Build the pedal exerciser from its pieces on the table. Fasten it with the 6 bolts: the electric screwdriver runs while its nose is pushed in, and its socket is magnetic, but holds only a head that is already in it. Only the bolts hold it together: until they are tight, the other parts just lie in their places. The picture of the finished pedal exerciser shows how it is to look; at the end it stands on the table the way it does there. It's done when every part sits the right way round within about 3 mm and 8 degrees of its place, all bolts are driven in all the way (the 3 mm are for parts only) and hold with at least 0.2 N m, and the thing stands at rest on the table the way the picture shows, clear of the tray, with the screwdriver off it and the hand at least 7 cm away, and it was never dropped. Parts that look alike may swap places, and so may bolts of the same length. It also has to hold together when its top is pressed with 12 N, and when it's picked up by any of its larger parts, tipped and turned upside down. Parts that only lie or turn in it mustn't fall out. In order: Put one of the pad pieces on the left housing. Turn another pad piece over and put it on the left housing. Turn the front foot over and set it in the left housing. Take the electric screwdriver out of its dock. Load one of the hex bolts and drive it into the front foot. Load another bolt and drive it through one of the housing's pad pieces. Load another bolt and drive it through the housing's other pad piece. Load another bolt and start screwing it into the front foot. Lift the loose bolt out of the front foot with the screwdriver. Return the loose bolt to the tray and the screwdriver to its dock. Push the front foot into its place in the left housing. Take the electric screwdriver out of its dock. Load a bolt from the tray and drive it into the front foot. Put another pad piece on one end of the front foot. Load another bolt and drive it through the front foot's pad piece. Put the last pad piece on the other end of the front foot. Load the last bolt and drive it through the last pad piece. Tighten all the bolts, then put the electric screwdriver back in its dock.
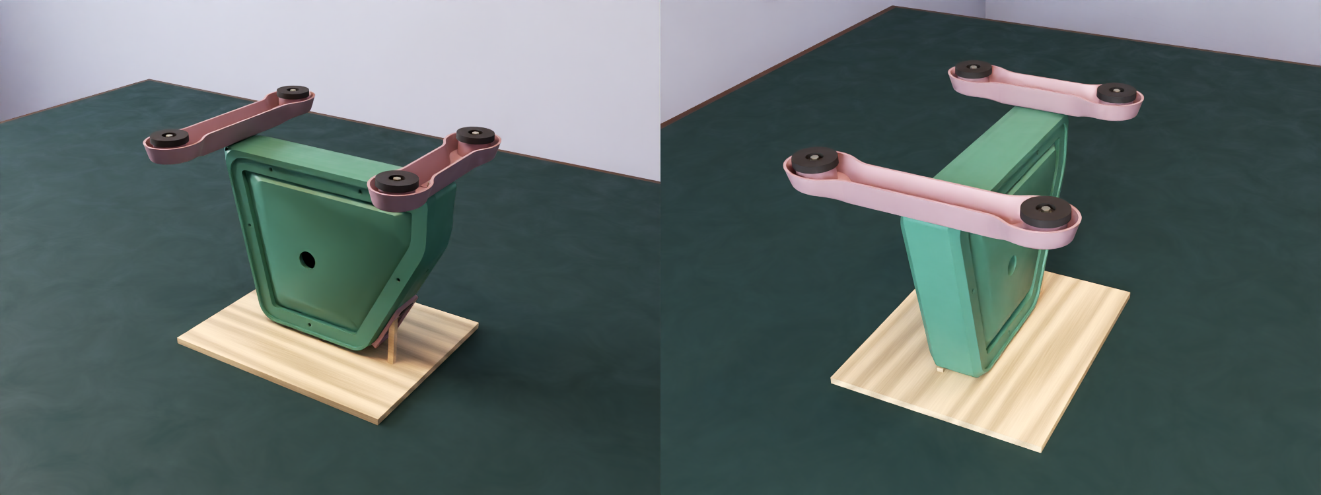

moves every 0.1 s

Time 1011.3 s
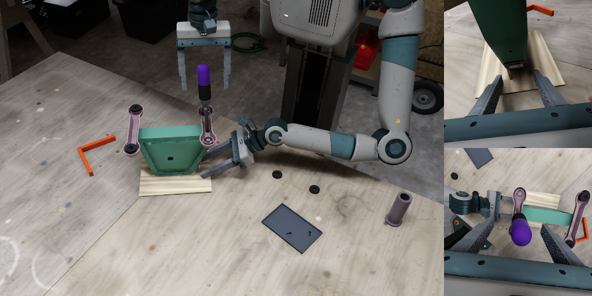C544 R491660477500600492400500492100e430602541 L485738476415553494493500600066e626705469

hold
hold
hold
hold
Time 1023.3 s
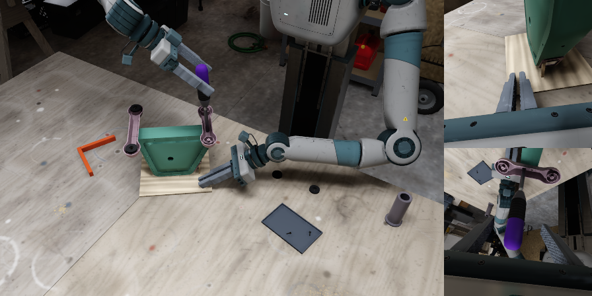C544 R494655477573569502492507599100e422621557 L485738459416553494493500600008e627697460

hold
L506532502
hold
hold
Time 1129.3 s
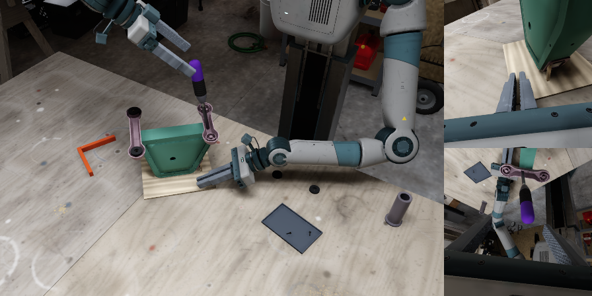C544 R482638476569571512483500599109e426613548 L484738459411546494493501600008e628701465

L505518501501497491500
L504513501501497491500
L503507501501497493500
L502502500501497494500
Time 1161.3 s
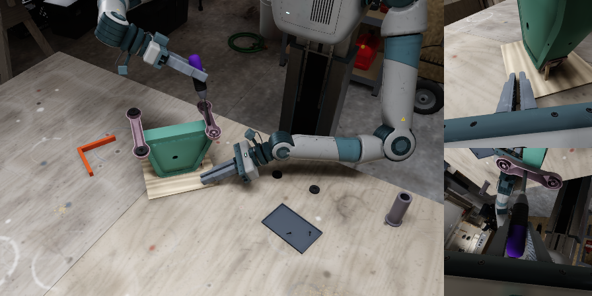C544 R490659489584554503480526594033e421636570 L487737462411545489488501599008e630706475

R492509510
hold
R492508508498500499500
hold
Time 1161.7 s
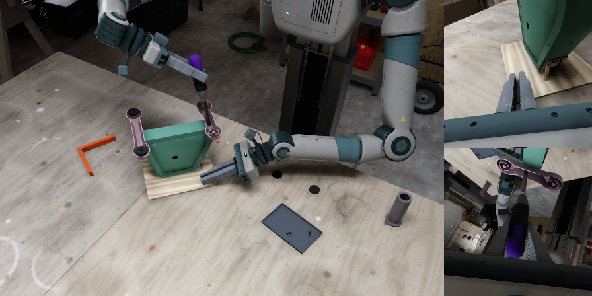C544 R490659489585553502481527594033e421637571 L487737462411545489488501599008e630706475

hold
hold
hold
hold
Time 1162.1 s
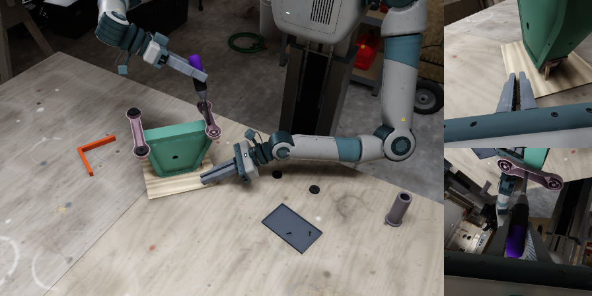C544 R490659489585553502480528594034e421637571 L486737462412545489488501599008e630706475

hold
hold
hold
hold
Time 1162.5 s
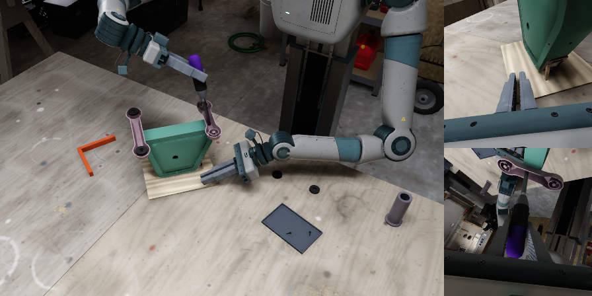C544 R490659489585553502481528594034e421637572 L487737462411545489488501599008e630706475

hold
hold
hold
R493508510
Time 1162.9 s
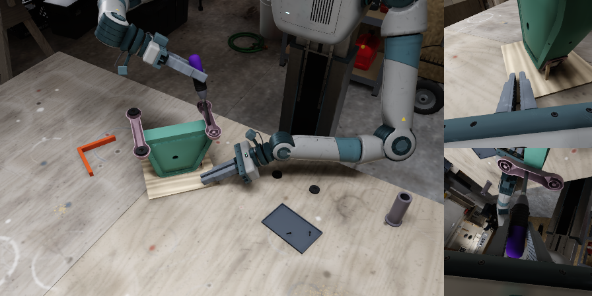C544 R490659489585553502481528594034e421637572 L487737462411545489488501599008e630707475

R493508511
R493509511499499500500
R494510511499499499500
R493510511499499499500
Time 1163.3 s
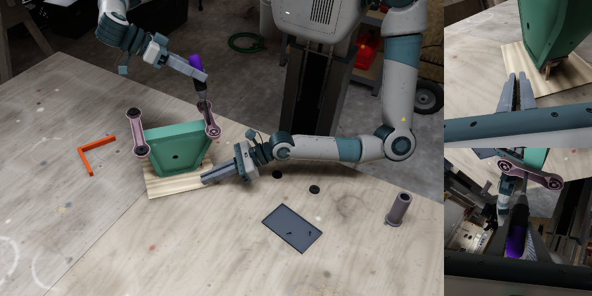C544 R490659490585553501481528594034e420637572 L487737462411545489488501599008e630706475

R493509510
R493509510
hold
hold
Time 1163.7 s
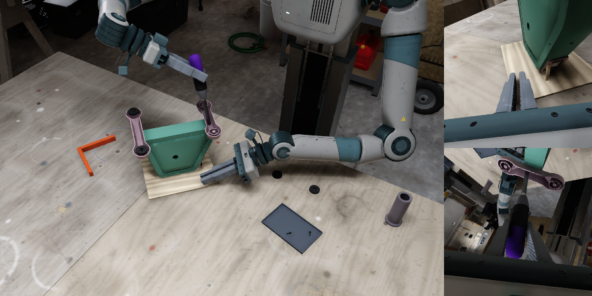C544 R490659490585552501482529594034e420638573 L486737462411545489488501599008e630706475

hold
hold
hold
R493509509
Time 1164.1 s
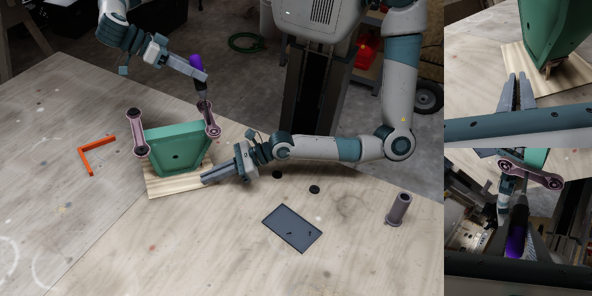C544 R490659490585552501481529594034e420637573 L486737462411545489488501599008e630706475

hold
R493508510
hold
hold
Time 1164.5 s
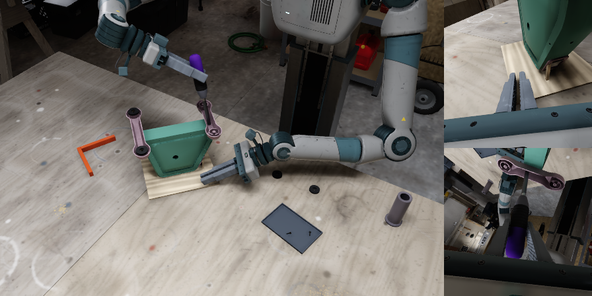C544 R490660490586552500482529594034e420638573 L487737462411544489488501599008e630707475

hold
hold
hold
R493509509
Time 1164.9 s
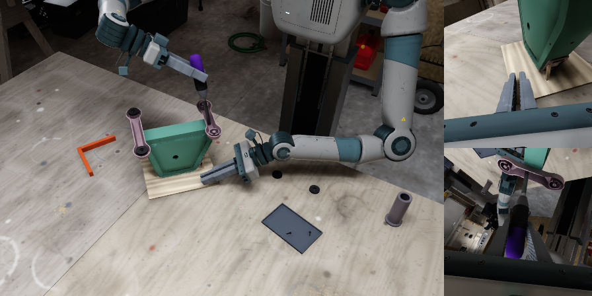C544 R490660490586552501482529594034e420638573 L487737462411545489488501599008e630707475

R492508510
R493509510
R493508510
hold
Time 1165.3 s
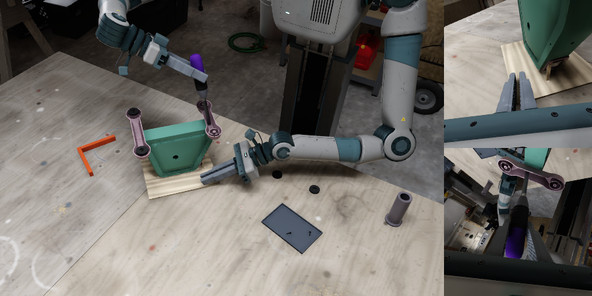C544 R490660490586552500482529594034e420638573 L487737462411545489488501599008e630706475

hold
hold
hold
hold
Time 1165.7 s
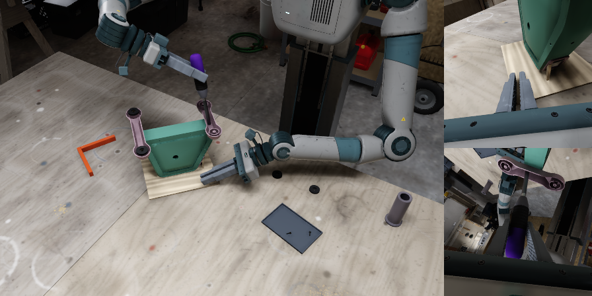C544 R490660490586552500482529594034e420638573 L487737462411545489488501599008e630706475

hold
R492507509
hold
hold
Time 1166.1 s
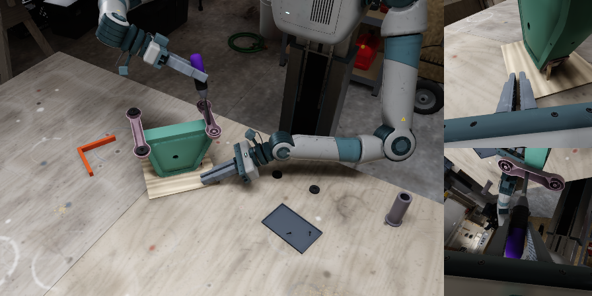C544 R490660490586552501482529594034e420638573 L487737462411545489488501599008e630706475

R492508510
hold
hold
hold
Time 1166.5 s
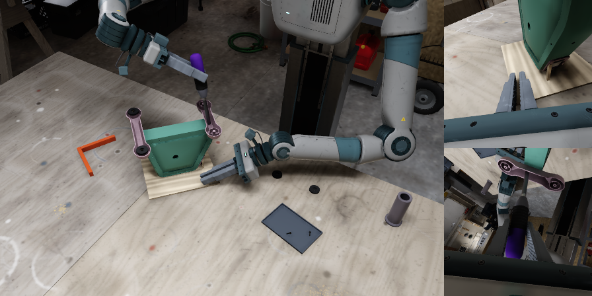C544 R490660490585552501481529594034e420638573 L486737462411545489488501599008e630706475

hold
hold
hold
R493507509
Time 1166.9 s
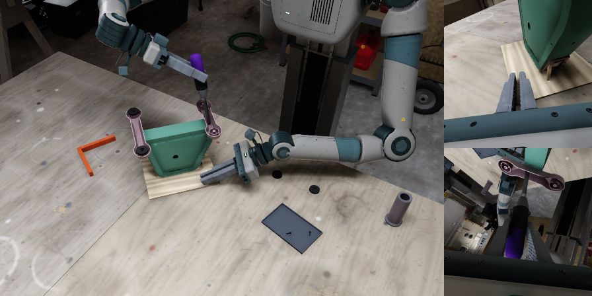C544 R490660490585552501482529594034e420638573 L486737462411545489488501599008e630706475

hold
hold
hold
hold
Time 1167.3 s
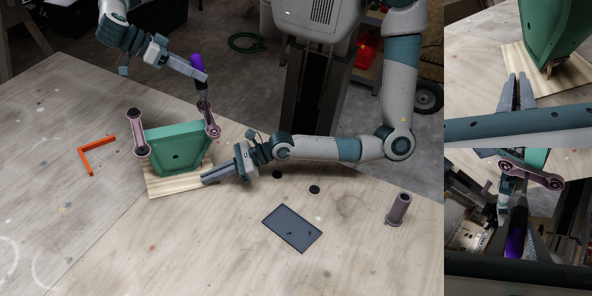C544 R490660490585552501482529594034e420638573 L487737462411545489488501599008e630706475

hold
hold
hold
hold
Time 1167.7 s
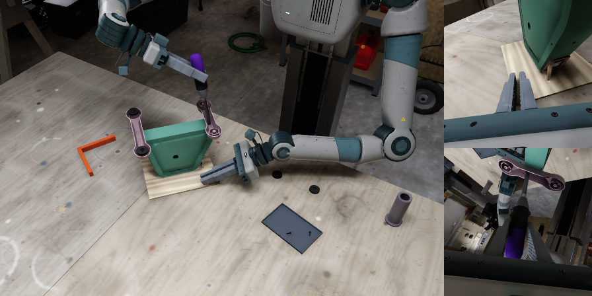C544 R490660490586552501482529594034e420638573 L487737462411545489488501599008e630706475

hold
hold
hold
hold
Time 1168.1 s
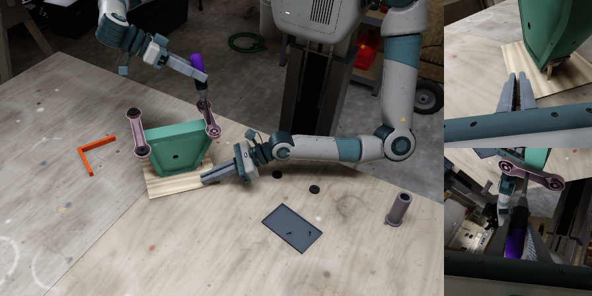C544 R490660490585552501482529594034e420638573 L487737462411545489488501599008e630706475

hold
hold
hold
hold
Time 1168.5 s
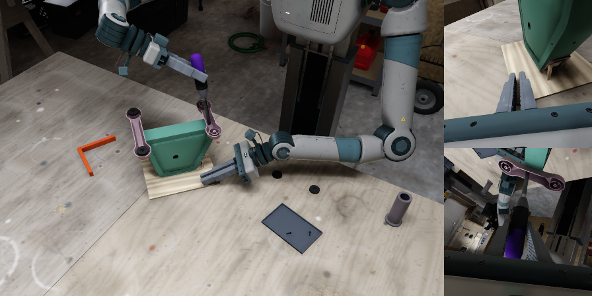C544 R490660490585552501482529594034e420638573 L487737462411545489488501599008e630706475

R492506509500498501500
R492505507501498502500
R491503505
R492502504502498501500
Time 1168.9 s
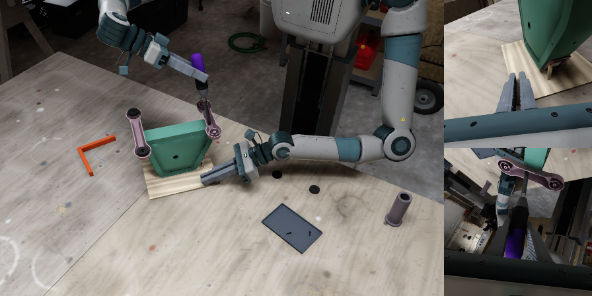C544 R490660490585553502481528594034e421637572 L487738462412546489488501599008e630706475

R492500504503498501500
R493499503
R495499502502498501500
R497498501501499501500
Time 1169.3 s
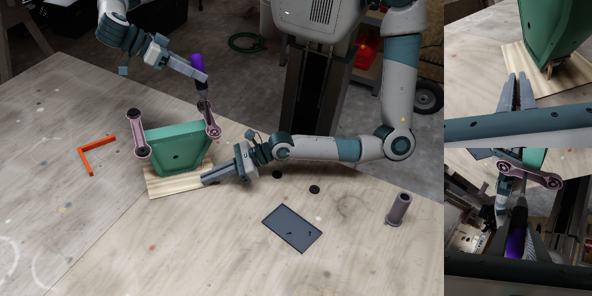C544 R490659489584554504479524595033e421636570 L486738462412545489488501599008e630707475

R498498499502499502500
R500497498502499502500e500492491
R501497496503499502500
R502496494503499501500
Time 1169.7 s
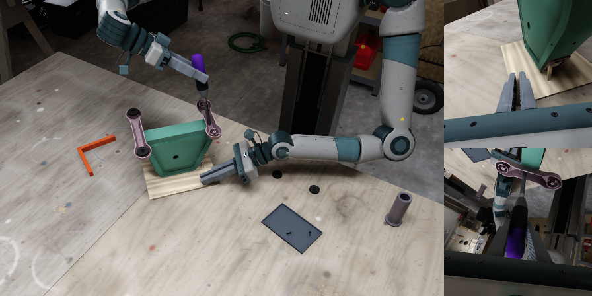C544 R491659488582557506478520595033e421634567 L486738462412546489488501599008e630707475

R504496491504499501500
R506497489505500502500
R506497490504500502500
R505499492503500502540
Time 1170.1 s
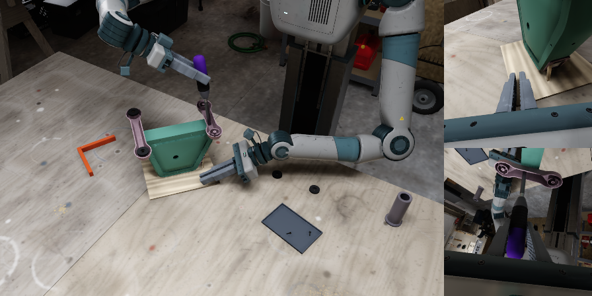C544 R491659487581558510477515596033e422633562 L486738463412546489488501599008e630707475

R504499494501500500540
R502500496500500499540
R500501499500500499534
hold
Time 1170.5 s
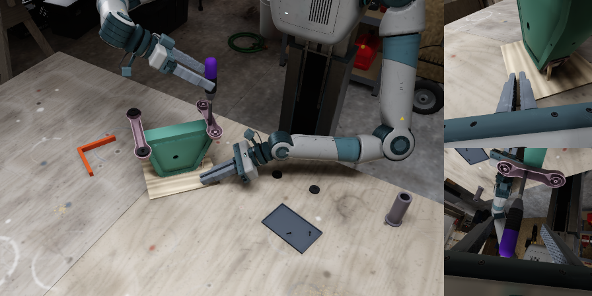C544 R493658485580559510477515596100e423632560 L486738463412546489488501599008e630707475

hold
hold
hold
hold
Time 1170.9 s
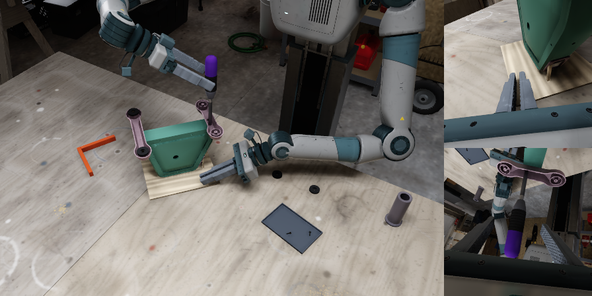C544 R493658485580559510477515596100e423632560 L486738463412546489488501599008e630707475

hold
hold
hold
hold
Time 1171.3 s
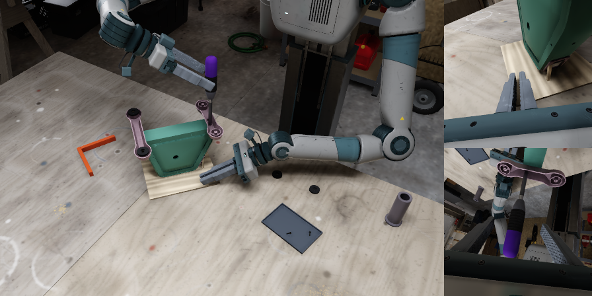C544 R493658485580559510477515596100e423632560 L486738463412546489488501599008e630707475

hold
hold
hold
hold
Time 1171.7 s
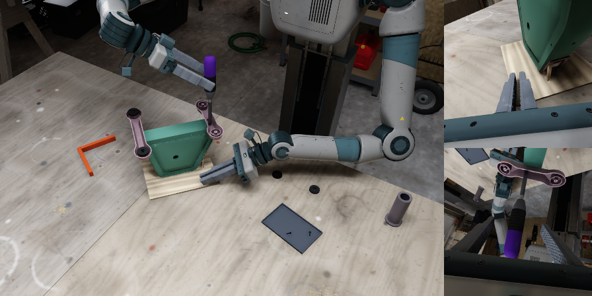C544 R493658485580559510477515596100e423632560 L486738463412546489488501599008e630707475

hold
hold
hold
hold
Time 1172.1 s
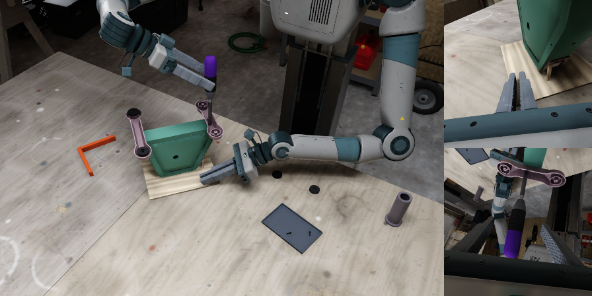C544 R493658485580559510477515596100e423632560 L486738463412546489488501599008e630707475

hold
hold
hold
hold
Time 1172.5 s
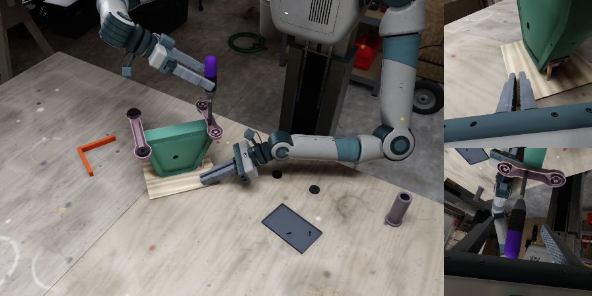C544 R493658485580559510477515596100e423632560 L486738463412546489488501599008e630707475

hold
hold
hold
hold
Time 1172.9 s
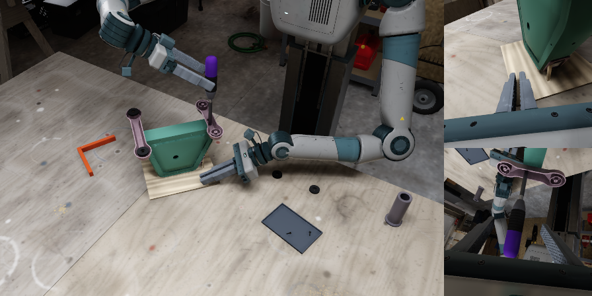C544 R493658485580559510477515596100e423632560 L486738463412546489488501599008e630707475

hold
hold
hold
hold
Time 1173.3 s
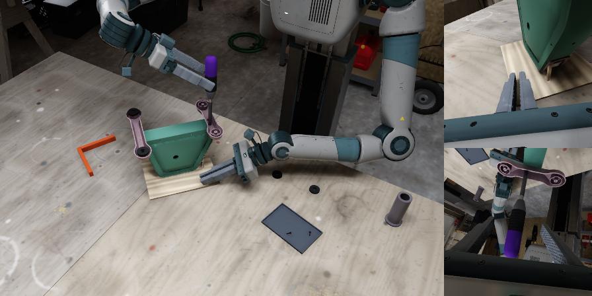C544 R493658485580559510477515596100e423632560 L486738463412546489488501599008e630707475

hold
hold
hold
hold
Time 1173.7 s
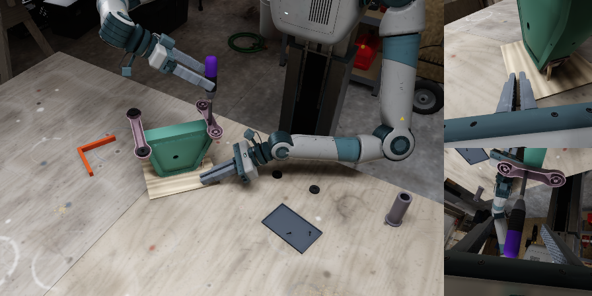C544 R493658485580559510477515596100e423632560 L486738463412546489488501599008e630707475

hold
hold
hold
hold
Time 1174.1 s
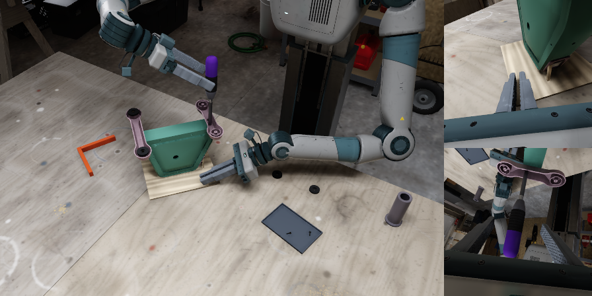C544 R493658485580559510477515596100e423632560 L486738463412546489488501599008e630707475

hold
hold
hold
hold
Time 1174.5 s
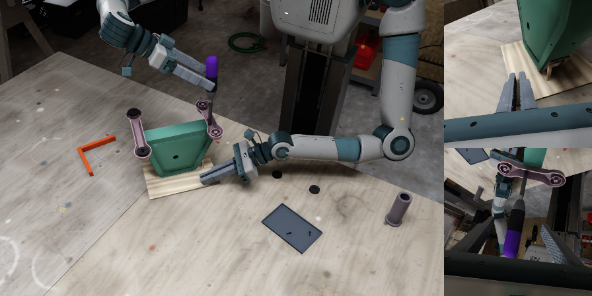C544 R493658485580559510477515596100e423632560 L486738463412546489488501599008e630707475

hold
hold
hold
hold
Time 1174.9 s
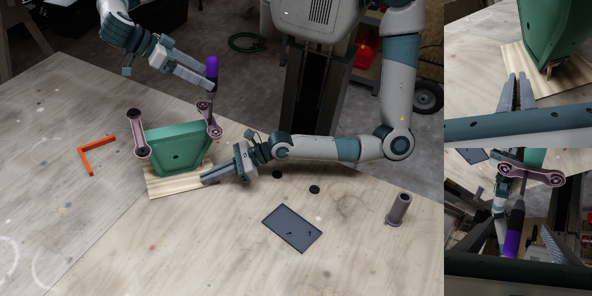C544 R493658485580559510477515596100e423632560 L486738463412546489488501599008e630707475

hold
hold
hold
hold
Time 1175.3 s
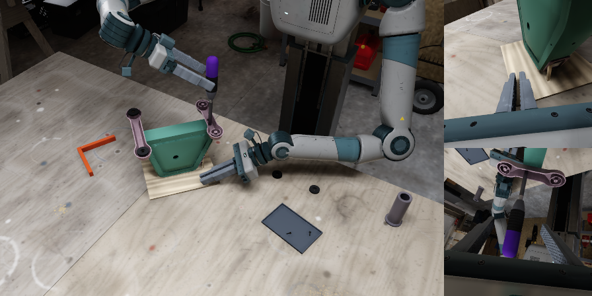C544 R493658485580559510477515596100e423632560 L486738463412546489488501599008e630707475

hold
hold
hold
hold
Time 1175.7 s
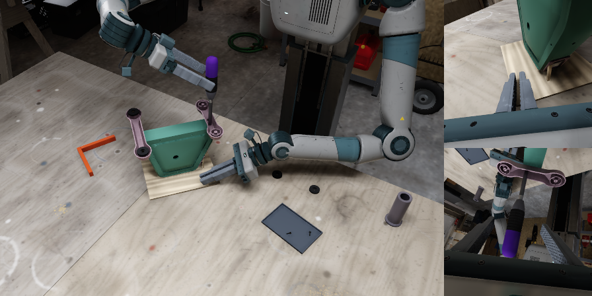C544 R493658485580559510477515596100e423632560 L486738463412546489488501599008e630707475

hold
hold
hold
hold
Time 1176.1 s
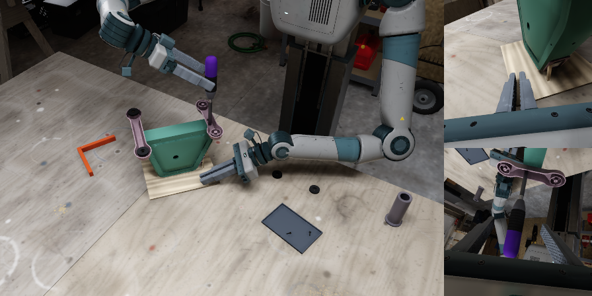C544 R493658485580559510477515596100e423632560 L486738463412546489488501599008e630707475

hold
hold
hold
hold
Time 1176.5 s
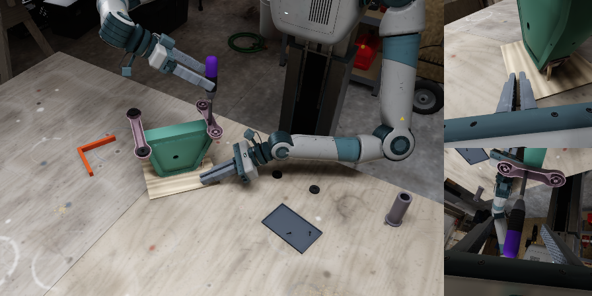C544 R493658485580559510477515596100e423632560 L486738463412546489488501599008e630707475

hold
hold
hold
hold
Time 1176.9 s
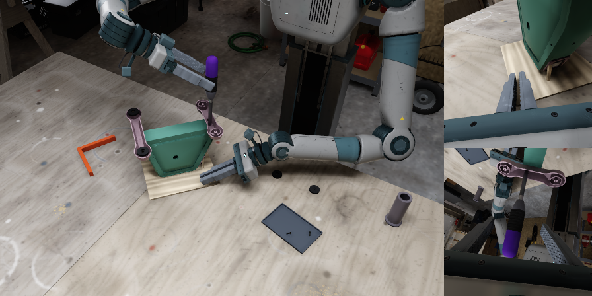C544 R493658485580559510477515596100e423632560 L486738463412546489488501599008e630707475

R498500499
R496498499
R491495499
R486490498
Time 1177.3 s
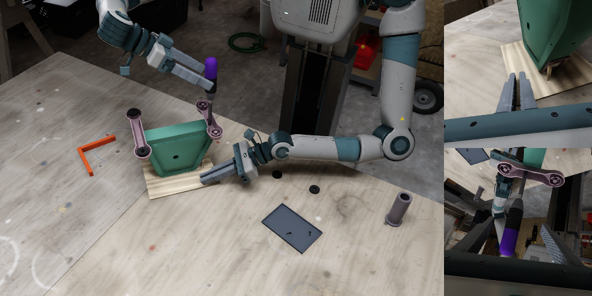C544 R491657485580559510477515596100e422632560 L486738463412546489488501599008e630707475

R480487497
R475484496499500500500
R474484495497500501460
R476487495495501502460
